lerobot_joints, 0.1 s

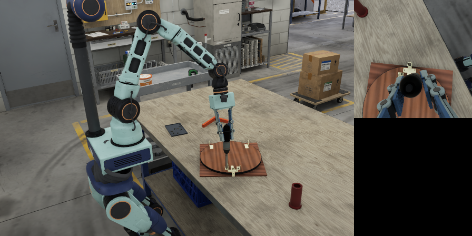R joints -11 20 -28 117 -13 44 93, 415 -187 950, -6 -31 -95, -99 16 1, 30. Torso joints 331. Base. Camera -314 -1274 1635, 38 83 -41, 90 -44 -6
{"j1.pos": -10.7, "j2.pos": 19.8, "j3.pos": -28.4, "j4.pos": 117.2, "j5.pos": -13.4, "j6.pos": 44.3, "j7.pos": 92.7, "grip.pos": 22, "t1.pos": 331.0, "forward.pos": 0.0, "left.pos": 0.0, "turn_left.pos": 0.0}

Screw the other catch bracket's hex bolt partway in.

{"j1.pos": -9.4, "j2.pos": 17.9, "j3.pos": -27.1, "j4.pos": 119.5, "j5.pos": -14.8, "j6.pos": 41.0, "j7.pos": 86.1, "grip.pos": 11, "t1.pos": 330.9, "forward.pos": 0.1, "left.pos": 0.0, "turn_left.pos": 0.0}
